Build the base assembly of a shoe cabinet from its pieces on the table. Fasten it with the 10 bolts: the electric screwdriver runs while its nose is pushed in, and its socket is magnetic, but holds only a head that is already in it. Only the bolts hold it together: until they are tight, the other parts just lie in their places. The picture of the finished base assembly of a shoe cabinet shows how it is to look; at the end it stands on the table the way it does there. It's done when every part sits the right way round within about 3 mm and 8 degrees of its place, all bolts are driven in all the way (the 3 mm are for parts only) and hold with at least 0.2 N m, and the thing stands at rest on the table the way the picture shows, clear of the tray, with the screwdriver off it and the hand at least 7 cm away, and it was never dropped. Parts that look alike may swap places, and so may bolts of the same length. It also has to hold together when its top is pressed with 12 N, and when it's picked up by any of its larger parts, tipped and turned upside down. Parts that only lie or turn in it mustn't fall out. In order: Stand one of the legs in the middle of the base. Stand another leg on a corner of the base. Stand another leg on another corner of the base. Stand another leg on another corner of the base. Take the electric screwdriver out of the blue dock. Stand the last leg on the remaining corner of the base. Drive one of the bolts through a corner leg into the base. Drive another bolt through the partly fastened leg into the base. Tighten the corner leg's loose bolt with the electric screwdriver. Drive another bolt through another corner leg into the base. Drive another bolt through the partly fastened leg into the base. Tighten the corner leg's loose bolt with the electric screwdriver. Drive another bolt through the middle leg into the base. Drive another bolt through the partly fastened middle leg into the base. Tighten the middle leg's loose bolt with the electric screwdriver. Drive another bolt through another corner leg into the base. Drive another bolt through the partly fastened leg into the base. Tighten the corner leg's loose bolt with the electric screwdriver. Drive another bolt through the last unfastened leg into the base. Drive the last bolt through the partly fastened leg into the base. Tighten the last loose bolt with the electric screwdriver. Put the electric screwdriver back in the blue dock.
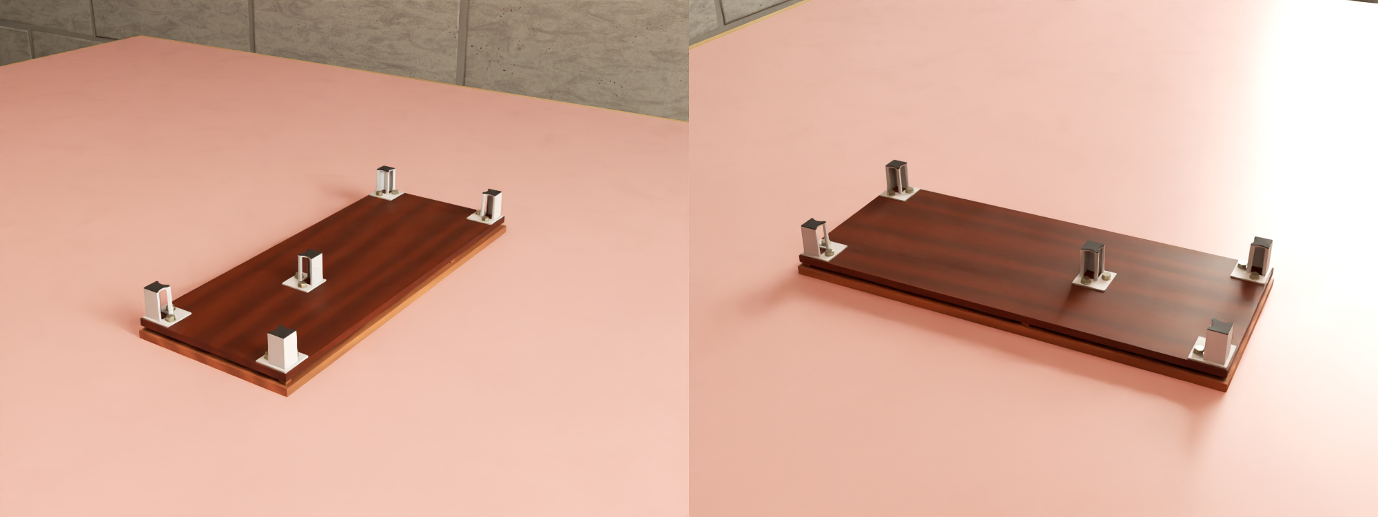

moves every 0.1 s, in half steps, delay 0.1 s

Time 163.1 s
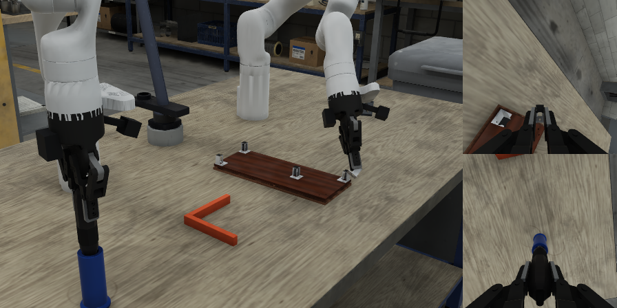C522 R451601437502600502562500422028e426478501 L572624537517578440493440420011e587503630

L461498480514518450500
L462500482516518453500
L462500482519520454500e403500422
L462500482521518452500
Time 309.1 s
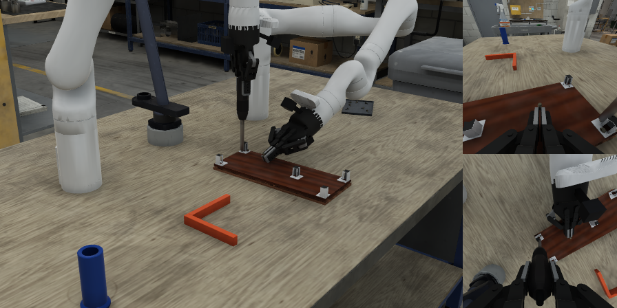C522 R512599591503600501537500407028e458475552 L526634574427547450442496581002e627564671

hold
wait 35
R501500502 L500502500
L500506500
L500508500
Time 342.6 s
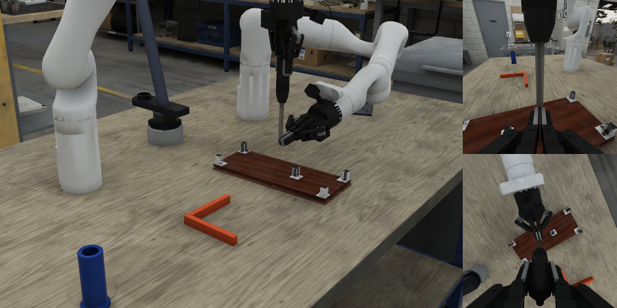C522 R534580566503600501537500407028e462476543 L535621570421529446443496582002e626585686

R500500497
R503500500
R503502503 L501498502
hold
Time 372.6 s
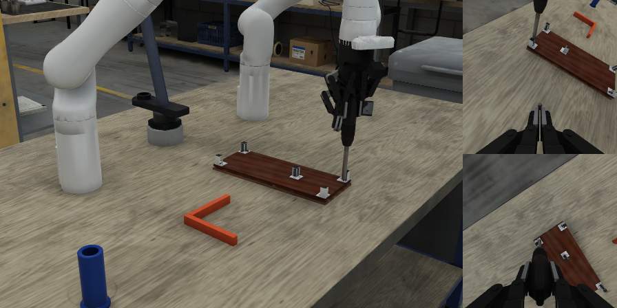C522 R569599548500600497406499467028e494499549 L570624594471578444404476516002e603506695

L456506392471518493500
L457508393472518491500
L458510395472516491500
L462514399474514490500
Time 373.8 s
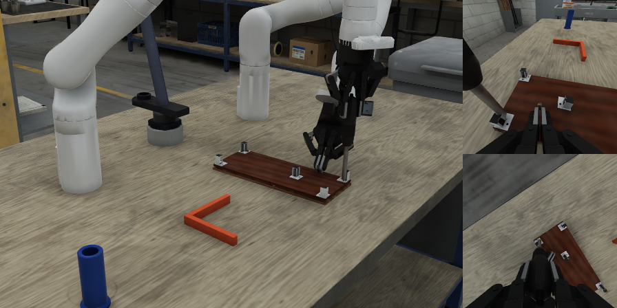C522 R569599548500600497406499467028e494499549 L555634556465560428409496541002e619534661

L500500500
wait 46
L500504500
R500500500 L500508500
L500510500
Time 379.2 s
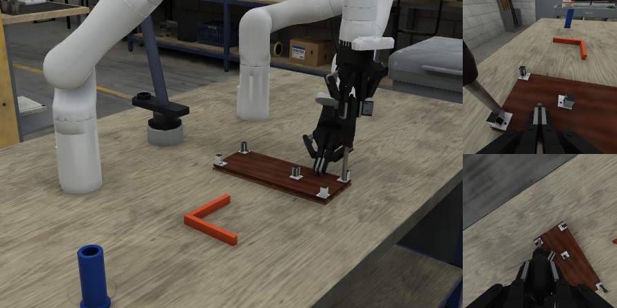C522 R569599548500600497406499467028e494499549 L555635556465560428409496541002e620535661

hold
R503500500
R501500502
R500500503
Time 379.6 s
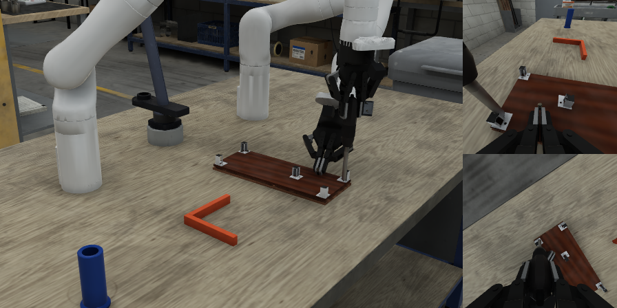C522 R569599548500600497406499467028e494499549 L555635556465560428409496541002e620535661

R497500503
R497500500
R499500496
R502500496
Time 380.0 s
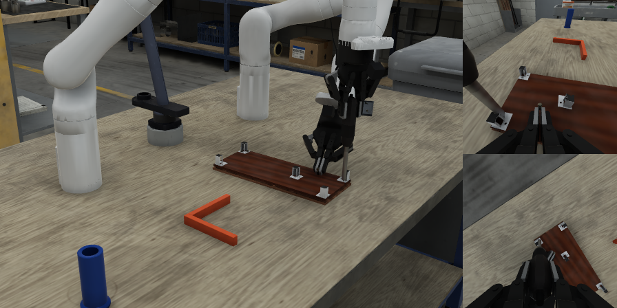C522 R569599548501600497406500467028e494498549 L555635556465560428409496541002e620535661

R505500496
R503500500
R500500503
R498502501
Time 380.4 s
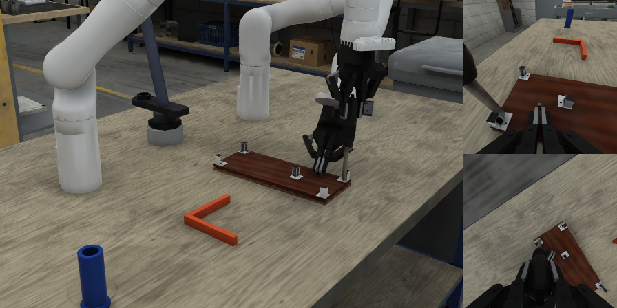C522 R569599548500600497406499467028e494499548 L555635556465560428409496541002e620535661

hold
R500504500
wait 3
Le490482485
hold
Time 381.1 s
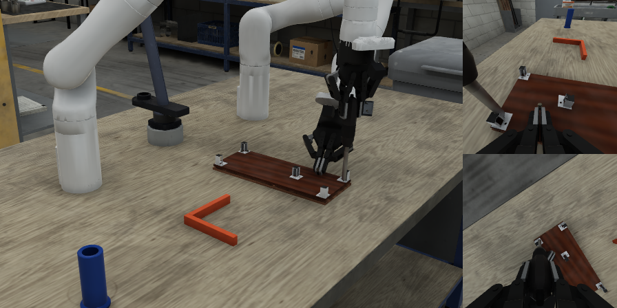C522 R569599548500600497406499467028e494499549 L555635556465560428409496541002e620535660

hold
hold
R500506500
R500510500
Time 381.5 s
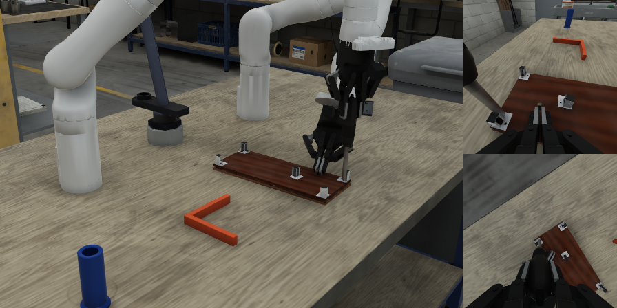C522 R569599548500600497406499467028e494499549 L555635556465560428409496541002e619533659

R500512500
hold
R500510500
hold
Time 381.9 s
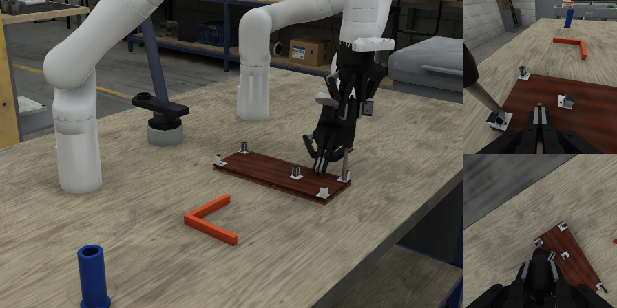C522 R569599548500600497406499467028e494499549 L555635556465560428409496541002e619533659

hold
R500510500
hold
hold
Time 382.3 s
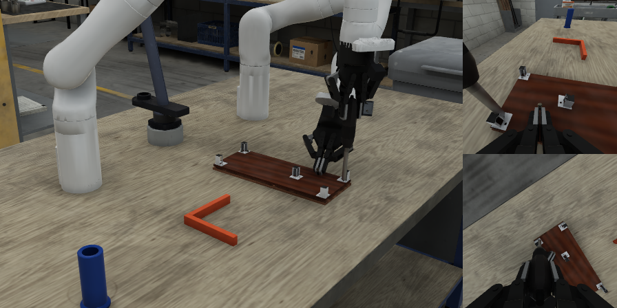C522 R569600548500600497406499467028e494499549 L555635556465560428409496541002e619533659

hold
hold
hold
hold
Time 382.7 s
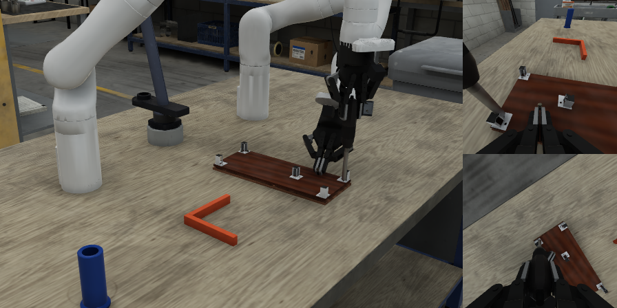C522 R569600548500600497406499467028e494499549 L555635556465560428409496541002e619533659

hold
hold
R500504500
R500500500
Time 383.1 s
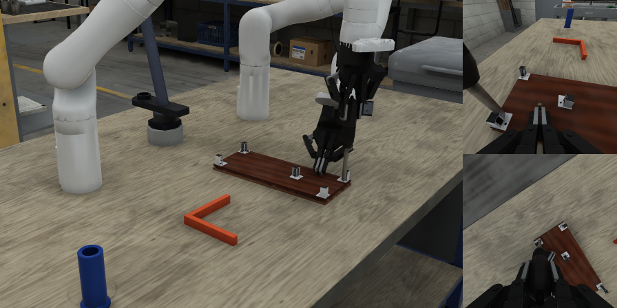C522 R569600548500600497406499467028e494499549 L555635556465560428409496541002e619533659

R500498500
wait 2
R500500500
hold
Re499498511
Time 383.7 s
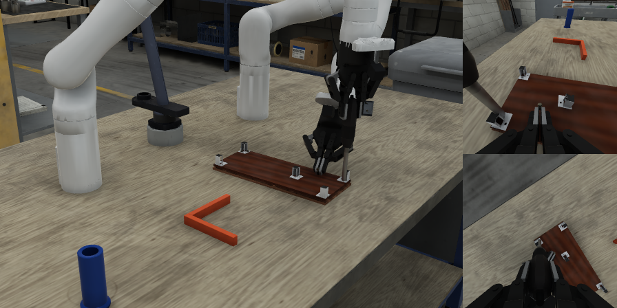C522 R569599548500600497406499467028e494499549 L555635556465560428409496541002e619533659

hold
hold
hold
R500496500
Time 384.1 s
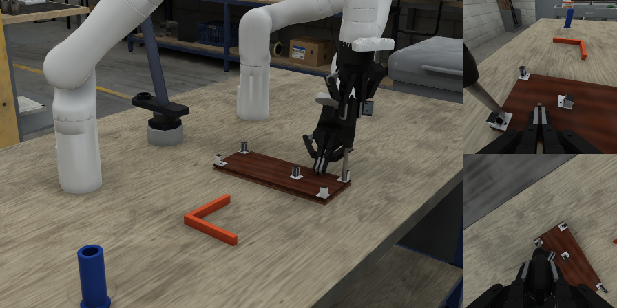C522 R569599548500600497406499467028e494499550 L555635556465560428409496541002e619533659

R500492500
R499480498
R497462497
R494440499 L500502500
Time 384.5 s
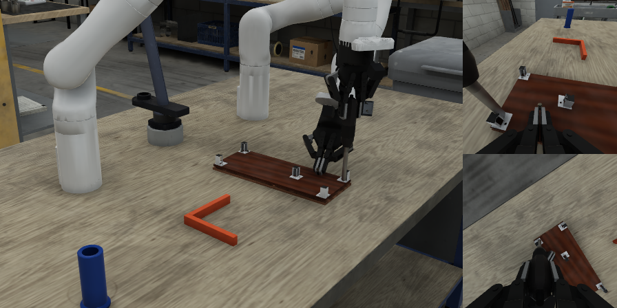C522 R569597548501600497406499467028e493498550 L555635556465560428409496541002e619533659

R488430502 L500498500
R482420509 L501488502
R477416519 L503474500497500503500
R479442519 L506466501491500505500
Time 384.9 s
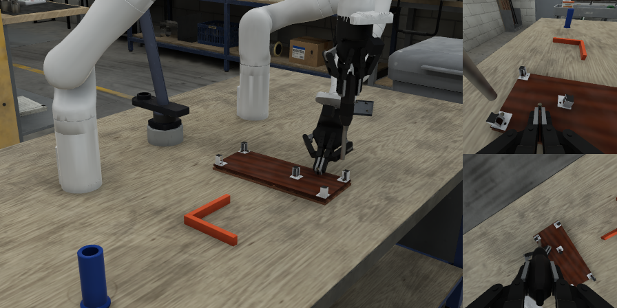C522 R566582549501600497406500467028e488493550 L555633556465560428409496541002e619532661

L507468502483500508500
R497500500 L511472504475500510500
L514474504472500513500
R492492509 L515476503472500513500
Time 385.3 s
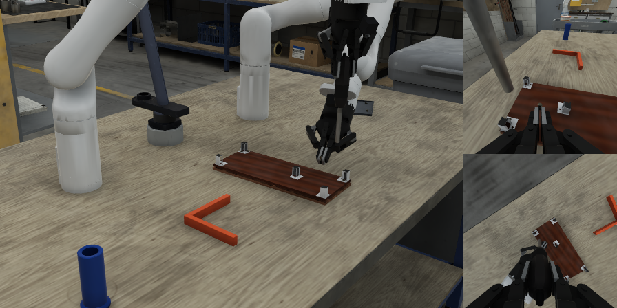C522 R564577551500600497406499467028e486492551 L557627557462548421409496541002e625549678

R478486520 L515478503472500513500
R475488523 L513484503478500510500
R484496513499500498500 L508490501485500507500
R493504503 L503494500491502505500
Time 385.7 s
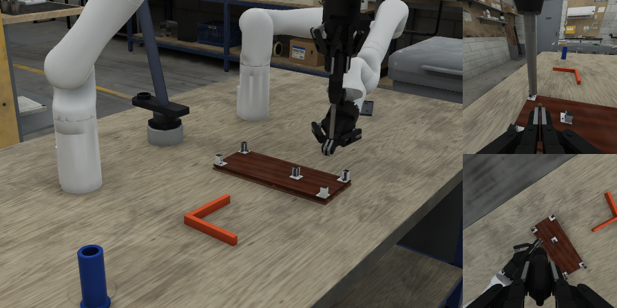C522 R560575554501600497406500467028e482488553 L560622557459530414409496542002e626577695

L501498502497500503500
L500498500
hold
R500500500
